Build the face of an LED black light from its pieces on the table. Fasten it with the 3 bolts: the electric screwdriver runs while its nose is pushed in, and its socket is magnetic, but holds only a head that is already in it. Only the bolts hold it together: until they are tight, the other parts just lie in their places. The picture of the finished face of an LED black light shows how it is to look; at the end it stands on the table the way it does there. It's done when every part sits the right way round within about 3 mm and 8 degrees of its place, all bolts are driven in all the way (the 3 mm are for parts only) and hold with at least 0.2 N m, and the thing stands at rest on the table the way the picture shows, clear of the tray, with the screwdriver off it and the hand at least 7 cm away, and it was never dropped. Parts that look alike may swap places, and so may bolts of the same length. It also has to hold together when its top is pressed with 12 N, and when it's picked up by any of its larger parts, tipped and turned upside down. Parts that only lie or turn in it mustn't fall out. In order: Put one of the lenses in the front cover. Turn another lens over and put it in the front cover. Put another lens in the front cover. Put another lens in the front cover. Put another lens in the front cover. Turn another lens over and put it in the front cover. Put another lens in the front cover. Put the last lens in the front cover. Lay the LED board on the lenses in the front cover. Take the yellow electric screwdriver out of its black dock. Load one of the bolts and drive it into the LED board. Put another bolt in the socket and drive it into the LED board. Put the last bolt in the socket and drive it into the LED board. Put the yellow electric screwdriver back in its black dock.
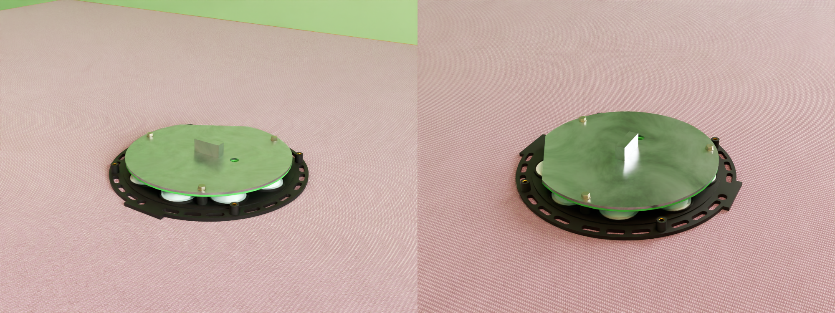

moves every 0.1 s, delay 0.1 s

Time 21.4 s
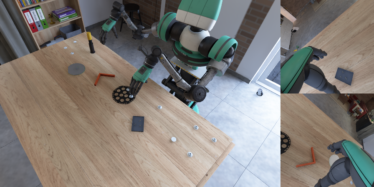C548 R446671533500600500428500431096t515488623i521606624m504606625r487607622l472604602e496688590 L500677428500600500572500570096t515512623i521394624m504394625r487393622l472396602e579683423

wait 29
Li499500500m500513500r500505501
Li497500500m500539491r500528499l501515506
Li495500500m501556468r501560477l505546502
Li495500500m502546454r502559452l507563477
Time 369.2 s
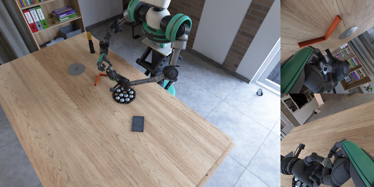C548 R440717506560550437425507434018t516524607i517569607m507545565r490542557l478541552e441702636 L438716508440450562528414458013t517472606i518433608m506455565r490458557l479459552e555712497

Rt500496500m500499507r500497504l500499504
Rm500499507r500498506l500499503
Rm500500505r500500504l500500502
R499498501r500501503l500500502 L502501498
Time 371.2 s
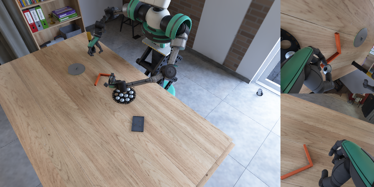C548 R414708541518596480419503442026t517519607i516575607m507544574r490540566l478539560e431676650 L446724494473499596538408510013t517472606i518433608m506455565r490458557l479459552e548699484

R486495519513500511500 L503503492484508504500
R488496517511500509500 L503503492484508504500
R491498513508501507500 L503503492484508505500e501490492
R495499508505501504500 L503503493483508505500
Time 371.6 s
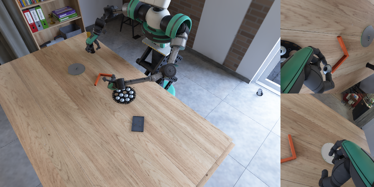C548 R408707549504600495418501443026t517519607i516575607m507544574r490540566l478539560e430674650 L448726491483519597545414525013t517472606i518433608m506455565r490458557l479459552e547696482

R498499504502500502500 L503503493483508504500
L503503494484508504500
L503502493484508504500
L503502493483508504500
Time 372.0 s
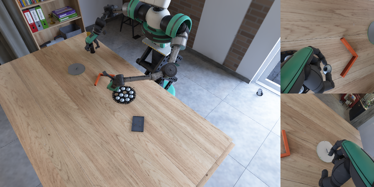C548 R406707551500600499418499443026t517519607i516575607m507544574r490540566l478539560e430673650 L450729487494544590555427540013t517472606i518433608m506455565r490458557l479459552e549692479

L503503493483508504500
L503503494484509504500
L503503494484509505500
L503503495483508505500
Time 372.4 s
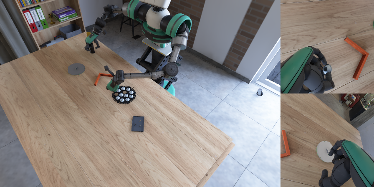C548 R406707551500600499418500443026t517519607i516575607m507544574r490540566l478539560e430673650 L451731484501565576565441549013t517472606i518433608m506455565r490458557l479459552e551690477

L504503495483508504500
L504502495484508504500
L504503495484508504500
L504503494484508505500
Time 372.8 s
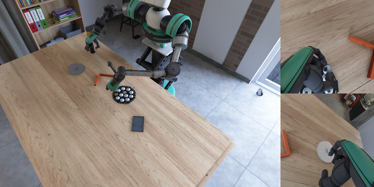C548 R406707551500600499418500443026t517519607i516575607m507544574r490540566l478539560e430673650 L453733481505582557574459553013t517472606i518433608m506455565r490458557l479459552e554689476

L504504495484508505500
L504504495484508504500
L504505496484508504500
L504505497483508504500
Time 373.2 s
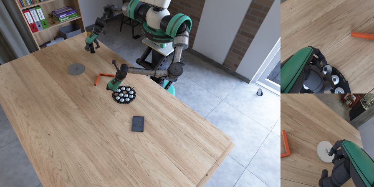C548 R406707551500600499418500443026t517519607i516575607m507544574r490540566l478539560e430673650 L454735478505593538582474552013t517472606i518433608m506455565r490458557l479459552e557689475

L503506498483509504500
L503506498484509504500
L503506499485508504500
L503507499488506504500
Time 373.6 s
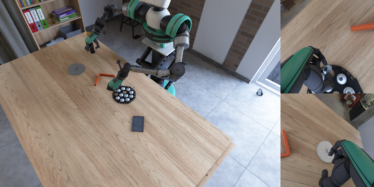C548 R406707551500600499418500443026t517519607i516575607m507544574r490540566l478539560e430673650 L456738476503599510590493544013t517472606i518433608m506455565r490458557l479459552e562690474

L503513496492503502500e507501499
L503518495497501501500
L502518496
L501514498t501496499
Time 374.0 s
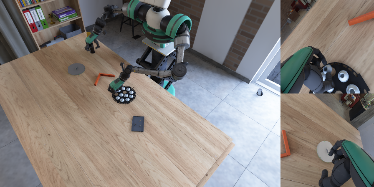C548 R406707551500600499418500443026t517519607i516575607m507544574r490540566l478539560e430673650 L457744474500600500592500540013t517472606i518433608m506455565r490458557l479459552e564691475

L501508500
hold
L500500500499500500500
hold
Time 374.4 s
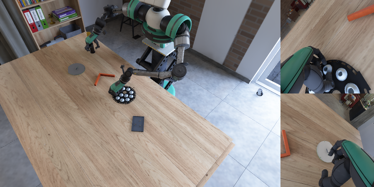C548 R406707551500600499418500443026t517519607i516575607m507544574r490540566l478539560e430673650 L457747473500600500592500540013t518472606i518433608m506455565r490458557l479459552e565692475

hold
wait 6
Lt499496499
hold
hold
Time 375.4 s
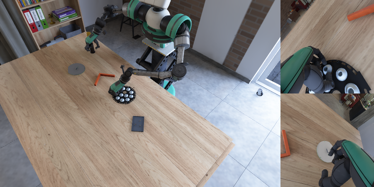C548 R406707551500600499418500443026t517519607i516575607m507544574r490540566l478539560e430673650 L457747473500600499592500540013t517472607i518433608m506455565r490458557l479459552e564692475

hold
L500501500
L501502500
L501503500
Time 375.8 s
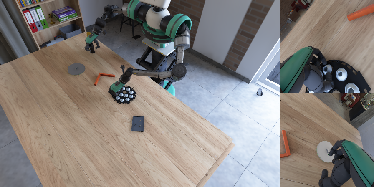C548 R406707551500600499418500443026t517519607i516575607m507544574r490540566l478539560e430673650 L457748473500600499592500540013t517472607i518433608m506455565r490458557l479459552e564692475

L500503500
L500502501t501496498
L500501501
hold
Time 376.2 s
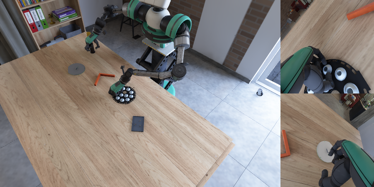C548 R406707551500600499418500443026t517519607i516575607m507544574r490540566l478539560e430673650 L457749473500600499592500540013t518472606i518433608m506455565r490458557l479459552e564692475

hold
L501500500
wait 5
Lt499497498
hold
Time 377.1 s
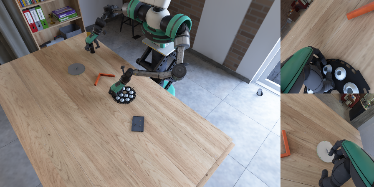C548 R406707551500600499418500443026t517519607i516575607m507544574r490540566l478539560e430673650 L457749473500600499592500540013t518472606i518433608m506455565r490458557l479459552e565692475

hold
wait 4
L499499500
hold
hold
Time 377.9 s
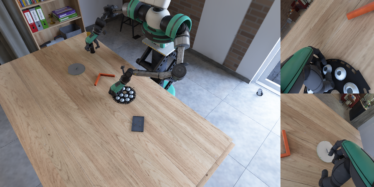C548 R406707551500600499418500443026t517519607i516575607m507544574r490540566l478539560e430673650 L457749473500600499592500540013t517472606i518433608m506455565r490458557l479459552e564692475

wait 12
L501499501
hold
Lt500497499
hold
hold
hold
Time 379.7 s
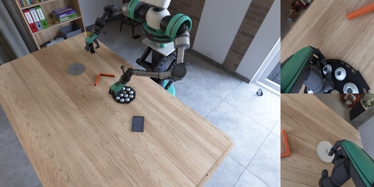C548 R406707551500600499418500443026t517519607i516575607m507544574r490540566l478539560e430673650 L457749474500600499592500540013t517472606i518433608m506455565r490458557l479459552e565692475

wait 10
Lt500498499i500502499
Lt500499500i500501500
Lt500501500i500499500
Lt500502500i500498500
Lt500503500i500497500
Lt500504500i500497500m500500502r500501502l500501501
Lm500501505r500501504l500502503
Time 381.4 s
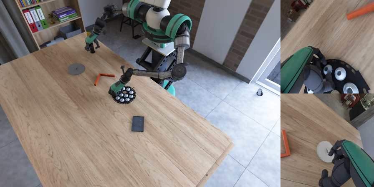C548 R406707551500600499418500443026t517519607i516575607m507544574r490540566l478539560e430673650 L457749474500600499592500540017t517475606i518430608m506455565r490458558l478459552e565692475

Lm500501507l501502503
L500499501t499502500i499498500l500501505
L500496501m500500504r500500502
L500493500t499504501i499496500m500500503r500500502
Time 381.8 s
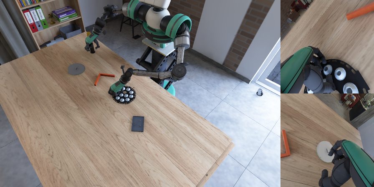C548 R406707551500600499418500443026t517519607i516575607m507544574r490540566l478539560e430673650 L457749474500600499592500540020t517478606i517429608m506456572r490459561l479461557e565692475

L500490500l501500502
L500490500t500503500i500497500r500500502
L500491500r500500502
L501493499
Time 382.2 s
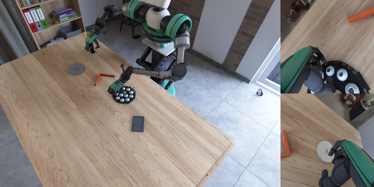C548 R406707551500600499418500443026t517519607i516575607m507544574r490540566l478539560e430673650 L457745474500600499592500540026t516481607i516425608m506456574r490459564l479461559e565691475

Lr500501501
L500499500r500501501
hold
hold
hold
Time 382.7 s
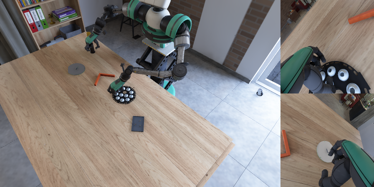C548 R406707551500600499418500443026t517519607i516575607m507544574r490540566l478539560e430673650 L457744474500600499592500540026t516482606i517425608m506456574r490460566l479461559e565691474

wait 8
Lt500498500i500502500
L500501500500499500500t500497500i500503499
L500503499500497500500t501493499i501507498m500500497r500500498l500500498
L499504499501495500500t501487497i502513495r500500497l500500497
L499504499501494500500t501487496i502513495m500500497
L500504500500495500500t501484495i502514495m500500497r500500497l501500497
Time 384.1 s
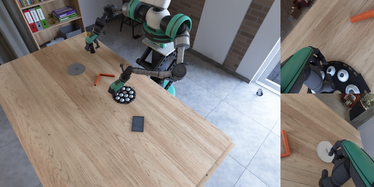C548 R406707551500600499418500443026t517519607i516575607m507544574r490540566l478539560e430673650 L457745473500600500589500546008t517470604i518437603m506456571r490460563l479461557e564692475

L500504501500496500500t502487496i502511497m500500497r500500497
L500505501t502493499i501506500m500500497l501499498
L499506500t499513505i497488506m500501504r500500503l500500502
L499505500t499515506m500501504l500500503
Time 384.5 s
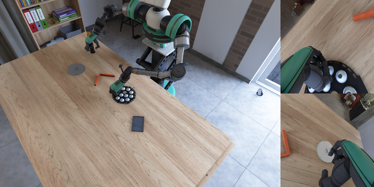C548 R406707551500600499418500443026t517519607i516575607m507544574r490540566l478539560e430673650 L457748473500600501587500549000t518461603i519444603m507457569r491460561l480461555e563693476

L500503500t499512503
Lt499506502i499496501m500499503r500500502l500500502
L500501500t500502500r500500502l500500502
L499501500
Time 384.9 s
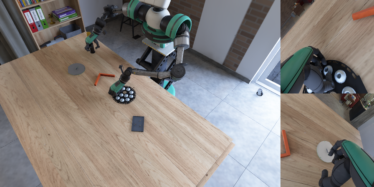C548 R406707551500600499418500443026t517519607i516575607m507544574r490540566l478539560e430673650 L457749473500600500587500549014t517474606i517433607m507457574r491460565l479461559e563694476

hold
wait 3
L500499500t500502500i500498500
L500497500
L501494500t499503500i499497500
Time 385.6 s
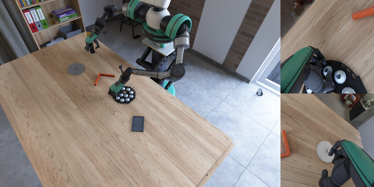C548 R406707551500600499418500443026t517519607i516575607m507544574r490540566l478539560e430673650 L456748473500600500587500549016t517475606i517431607m507456575r491460566l479461559e563694476

L501490500t499505500i499495500
L501489500t499503500i499497500
L501490500t499504500i499496500
L501493500
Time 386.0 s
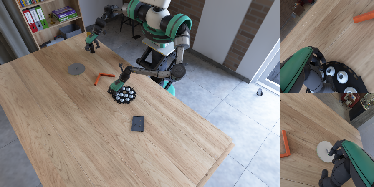C548 R406707551500600499418500443026t517519607i516575607m507544574r490540566l478539560e430673650 L457745473500600500587500549022t516479606i517427608m507456575r491460566l479461559e563693476

L501496500i500498500
Lt500501500
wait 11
L500500500t500498500i500502500
L500501500500501500500m500500499
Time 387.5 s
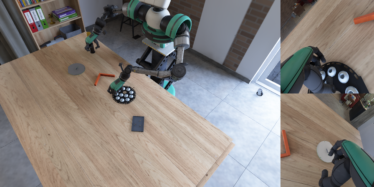C548 R406707551500600499418500443026t517519607i516575607m507544574r490540566l478539560e430673650 L457743473500600500587500549025t516481606i516425608m507456575r491460566l479461559e564692475

L500503500499503500500t501494499i501506498m500500497r499499498l500500498
L501505499499505500500t501488497i502512496r500500497l500500497e502496498
L501505499500506500500t501486496i502514495m500500497r500500497
L500504499500505501500t502483494i503515494m500500497r500500497l501500497
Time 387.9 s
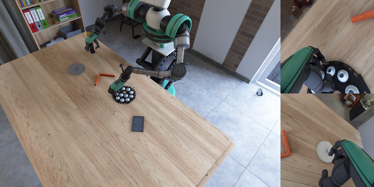C548 R406706551500600499418500443026t517519607i516575607m507544574r490540566l478539560e430673650 L457745473500600500590500544012t517472605i518434605m507456572r490460564l479461557e564692475

L500504500500504501500t502488497i502510497m500500497r500500497
L500505500t500508503i498491506m500501503r500500502l500500503
L500505500500501500500t499513505i497488506r500501503l499499504
L500504500i498489505m500500505l499500503
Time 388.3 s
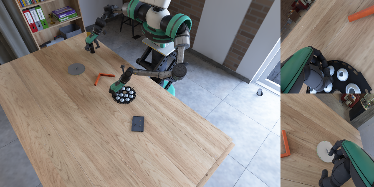C548 R406707551500600499418500443026t517519607i516575607m507544574r490540566l478539560e430673650 L457747473499600500592501540002t518465603i519439605m507457571r490460563l479461557e565691475

L500503500r500500502l500500502
L500502501t500502501
L500501501
L499501500
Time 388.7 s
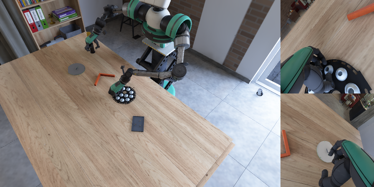C548 R406707551500600499418500443026t517519607i516575607m507544574r490540566l478539560e430673650 L457748473499600500592501539014t517474606i518433608m507457575r490460565l479461560e565692475

hold
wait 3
L500499500t499502500i499497500
L500497500
L500494500t499502500
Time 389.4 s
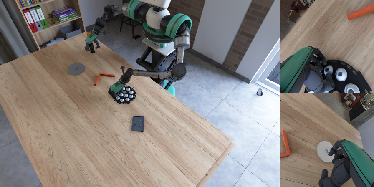C548 R406707551500600499418500443026t517519607i516575607m507544574r490540566l478539560e430673650 L457749473499600500592501539016t517475606i517431608m507457575r490460565l479461560e564692475

L501491500t500505500i500496500
L501488501t500503500i500498500
L501489501t500505500i500495500
L500493500
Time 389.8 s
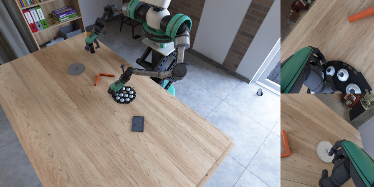C548 R406707551500600499418500443026t517519607i516575607m507544574r490540566l478539560e430673650 L457745473499600500592501539021t517479606i517428608m507457575r490460565l479461560e565691475

L500496500
hold
hold
hold
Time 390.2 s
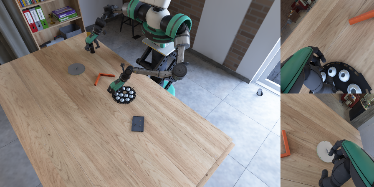C548 R406707551500600499418500443026t517519607i516575607m507544574r490540566l478539560e430673650 L457743473499600500592501539026t517481606i517424608m507457575r490460565l479461560e565690474

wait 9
L500500500t500498500i500503500
L500501500i500503499m500500499l500500499
L500502500t500494499i500506498m500500497r500499498l500500498
L500504500t501488497i502511496r500500497l500500497
L500505500t501485496i502514495m500500497l501500497
L500505500500500499500t501484494i502514494m500500497r500500497
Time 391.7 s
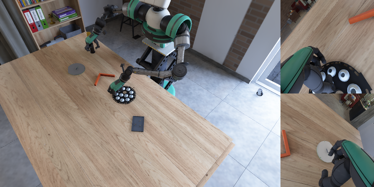C548 R406707551500600499418500443026t517519607i516575607m507544574r490540566l478539560e430673650 L457744473499600500592501539016t517475605i517431606m507457572r490460564l479461558e565691475

L500504500t501488496i501510497m500500497r500500497l501499498
L500504500t499509503i498492506m500500502r499499503l500500502
L500505500t500513506i498489506m499499504l500500502
L500504500t499512505i498490505
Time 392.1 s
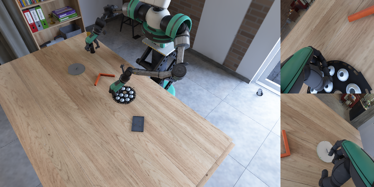C548 R406707551500600499418500443026t517519607i516575607m507544574r490540566l478539560e430673650 L457747473500600500592500539002t517466603i518439605m507457571r490460563l479460557e564692475

L500503501m500500502r500500502l500500502
L500503501
Lm500500501
L500501500
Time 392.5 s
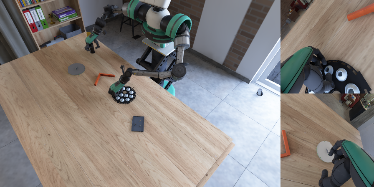C548 R406707551500600499418500443026t517519607i516575607m507544574r490540566l478539560e430673650 L457748473500600500592500539013t517473606i517433608m506456574r490460566l479461559e564692475

L500501499
hold
L499500500
hold
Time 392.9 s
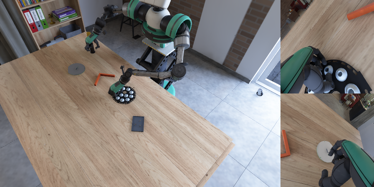C548 R406707551500600499418500443026t517519607i516575607m507544574r490540566l478539560e430673650 L457749473500600500592500539014t517473606i517433608m506456574r490460566l479461560e564692476

Lt500502500i500498500
L501498500t500503500i500497500
L501495500t500502500i500498500
L501491501t499505500i499495500
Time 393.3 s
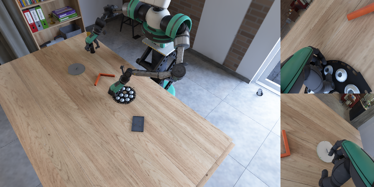C548 R406707551500600499418500443026t517519607i516575607m507544574r490540566l478539560e430673650 L457748473500600500592500539016t517475606i517431608m506456574r490460566l479461560e564692476

L502488501t500502500i500498500
L501488501t499505500i499495499
L501492501
L500496501
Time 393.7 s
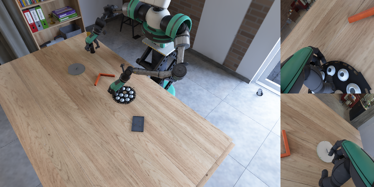C548 R406707551500600499418500443026t517519607i516575607m507544574r490540566l478539560e430673650 L457744473500600500592500539023t516480606i517426608m506456574r490460566l479461560e565691475

L500498500i500499500
hold
hold
hold
hold
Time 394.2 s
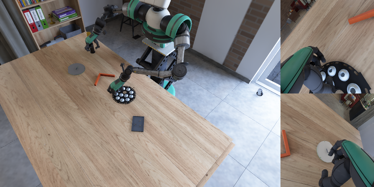C548 R406707551500600499418500443026t517519607i516575607m507544574r490540566l478539560e430673650 L457743474500600500592500539026t516481606i516425607m506456574r490460566l479461560e565691475

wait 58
R499500500501499500500 L500497500
R495502500501497500500 L501490500
R491505500500494501500 L503481499
R486508500500490501500 L507473497e507487492
R483509499501486501500 L513468494500498500500
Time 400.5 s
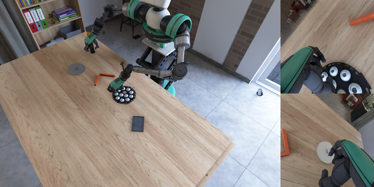C548 R403708551499600500422499438026t517519607i516575607m507544574r490540566l478539560e430672651 L458738473500600500592500539026t516481606i516425607m506456574r490460566l479461560e566688473

R481510498501484502500 L522467489500492500500
R480511498501483502500 L529469486500487500500
R481512498501483502500 L535473483500486500500
R482512498500483502500i500499500 L538476481501487500500
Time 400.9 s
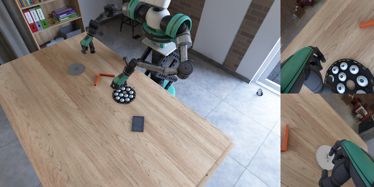C548 R396712550497600502437500423026t517519607i516575607m507544574r490540566l478539560e430672651 L466725469500600499587501549026t516481606i516425607m506456574r490460566l479461560e573683471

R483511498500483502500 L540478481501487499500
R481512497501484502500 L540480481500487499500
R474516494501487501500 L539480481500486500500
R468520490501490501500 L537481482500485500500
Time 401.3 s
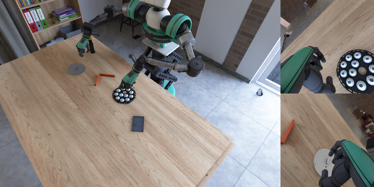C548 R386719549494600502460500408025t517519607i516574607m507544574r490540566l478539560e429676646 L486714460499600499574501567026t516481606i516425607m506456574r490460566l479461560e591673471

R464523486500492501500 L531483485501487499500
R464524484500493501500 L525485488501490499500
R468523483500493502500 L517489491500493499500
R476522485501494502500 L511493494500496499500
